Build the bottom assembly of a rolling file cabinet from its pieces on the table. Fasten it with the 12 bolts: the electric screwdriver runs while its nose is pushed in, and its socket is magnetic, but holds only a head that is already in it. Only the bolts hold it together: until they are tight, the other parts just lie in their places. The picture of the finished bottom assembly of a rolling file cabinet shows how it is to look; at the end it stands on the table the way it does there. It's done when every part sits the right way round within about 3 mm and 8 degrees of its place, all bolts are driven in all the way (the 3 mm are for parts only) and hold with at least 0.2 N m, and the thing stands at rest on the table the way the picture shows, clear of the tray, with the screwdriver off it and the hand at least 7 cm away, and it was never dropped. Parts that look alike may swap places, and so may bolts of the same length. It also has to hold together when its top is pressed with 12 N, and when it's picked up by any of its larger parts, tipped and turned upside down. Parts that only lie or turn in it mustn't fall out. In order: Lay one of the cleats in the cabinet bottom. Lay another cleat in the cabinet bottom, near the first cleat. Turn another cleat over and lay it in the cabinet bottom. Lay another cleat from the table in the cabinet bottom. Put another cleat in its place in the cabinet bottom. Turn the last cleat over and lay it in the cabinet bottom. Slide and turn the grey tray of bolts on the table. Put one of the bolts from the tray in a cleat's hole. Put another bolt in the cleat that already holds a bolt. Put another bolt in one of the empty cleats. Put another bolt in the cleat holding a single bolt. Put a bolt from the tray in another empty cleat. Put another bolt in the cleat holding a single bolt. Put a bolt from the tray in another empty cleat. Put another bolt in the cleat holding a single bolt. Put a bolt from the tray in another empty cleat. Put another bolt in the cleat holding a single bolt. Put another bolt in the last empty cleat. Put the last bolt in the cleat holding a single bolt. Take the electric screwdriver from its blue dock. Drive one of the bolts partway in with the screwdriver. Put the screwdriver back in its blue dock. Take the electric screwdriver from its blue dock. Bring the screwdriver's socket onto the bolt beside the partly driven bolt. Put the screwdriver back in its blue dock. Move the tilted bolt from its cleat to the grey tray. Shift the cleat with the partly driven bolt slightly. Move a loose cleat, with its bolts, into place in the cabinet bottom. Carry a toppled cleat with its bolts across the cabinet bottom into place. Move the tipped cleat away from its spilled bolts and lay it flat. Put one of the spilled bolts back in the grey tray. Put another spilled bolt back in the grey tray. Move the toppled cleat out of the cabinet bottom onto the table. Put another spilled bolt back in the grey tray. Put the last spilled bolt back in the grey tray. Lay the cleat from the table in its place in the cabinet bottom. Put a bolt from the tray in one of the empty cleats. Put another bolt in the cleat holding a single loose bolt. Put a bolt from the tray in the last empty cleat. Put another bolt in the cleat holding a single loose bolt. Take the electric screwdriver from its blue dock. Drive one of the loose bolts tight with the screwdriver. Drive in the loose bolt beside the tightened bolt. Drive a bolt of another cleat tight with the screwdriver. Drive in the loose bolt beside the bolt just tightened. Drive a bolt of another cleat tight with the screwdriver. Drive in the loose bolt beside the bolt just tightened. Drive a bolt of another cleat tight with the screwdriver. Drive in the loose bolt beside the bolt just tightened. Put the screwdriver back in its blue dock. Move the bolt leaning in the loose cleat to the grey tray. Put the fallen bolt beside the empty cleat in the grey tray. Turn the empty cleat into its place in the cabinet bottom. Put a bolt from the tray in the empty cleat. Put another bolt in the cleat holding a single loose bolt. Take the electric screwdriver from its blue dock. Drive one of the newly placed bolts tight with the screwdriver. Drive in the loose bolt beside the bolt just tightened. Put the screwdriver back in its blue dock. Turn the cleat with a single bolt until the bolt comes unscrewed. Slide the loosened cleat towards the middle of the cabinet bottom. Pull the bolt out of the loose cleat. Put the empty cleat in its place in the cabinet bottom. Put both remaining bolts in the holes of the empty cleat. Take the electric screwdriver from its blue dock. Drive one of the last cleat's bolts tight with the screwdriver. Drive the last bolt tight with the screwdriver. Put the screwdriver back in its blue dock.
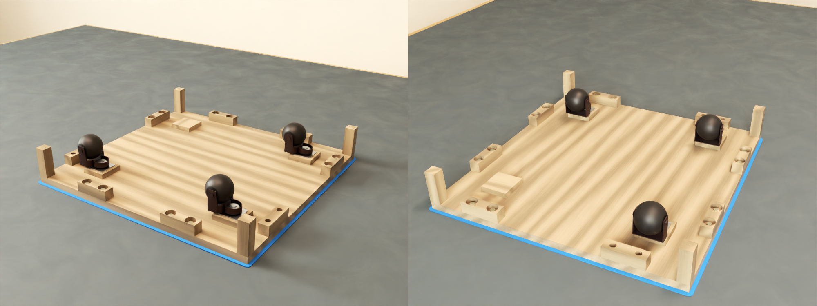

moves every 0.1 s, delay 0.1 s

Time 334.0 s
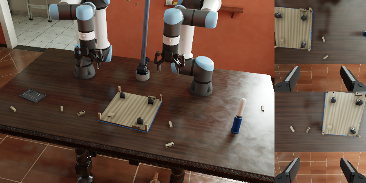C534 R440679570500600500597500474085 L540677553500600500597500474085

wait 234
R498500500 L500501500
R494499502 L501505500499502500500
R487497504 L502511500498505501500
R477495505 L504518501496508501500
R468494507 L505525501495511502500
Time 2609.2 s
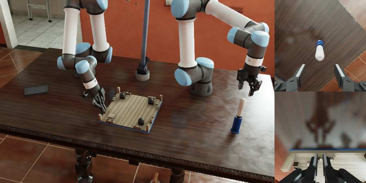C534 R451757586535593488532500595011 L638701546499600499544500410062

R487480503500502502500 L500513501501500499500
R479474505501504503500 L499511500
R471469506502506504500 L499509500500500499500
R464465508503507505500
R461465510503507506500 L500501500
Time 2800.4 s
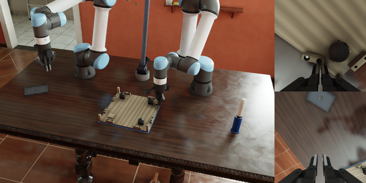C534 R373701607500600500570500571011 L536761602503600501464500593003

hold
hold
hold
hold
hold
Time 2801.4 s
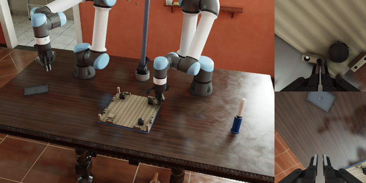C534 R373701607500600500570500571011 L535761602502600501464500593003

hold
hold
hold
hold
hold
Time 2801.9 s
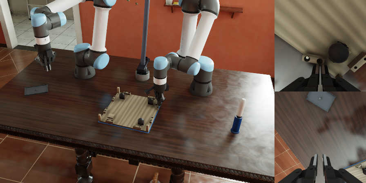C534 R373701607500600500570500571011 L535761602502600501464500593003

hold
hold
hold
hold
hold
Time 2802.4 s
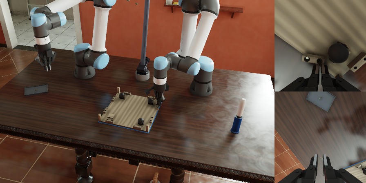C534 R373701607500600500570500571011 L535761602502600501464500593003

hold
hold
hold
hold
hold
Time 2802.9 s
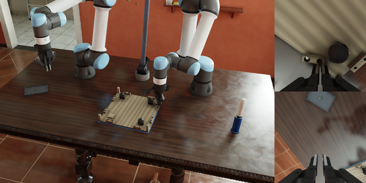C534 R373701607500600500570500571011 L535761602502600501464500593003

hold
hold
hold
hold
hold
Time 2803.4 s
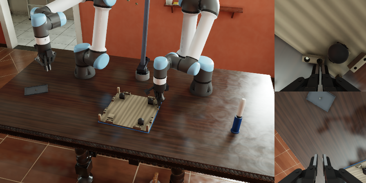C534 R373701607500600500570500571011 L535761602501600501464500593003

hold
hold
hold
hold
hold
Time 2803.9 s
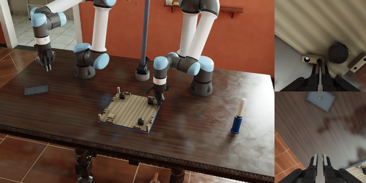C534 R373701607500600500570500571011 L535761602501600500464500593003

hold
hold
hold
hold
hold
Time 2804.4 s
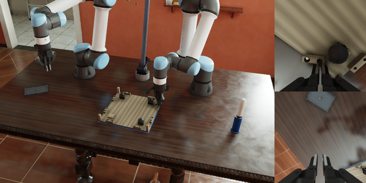C534 R373701607500600500570500571011 L535761602501600500464500593003

hold
hold
hold
hold
hold
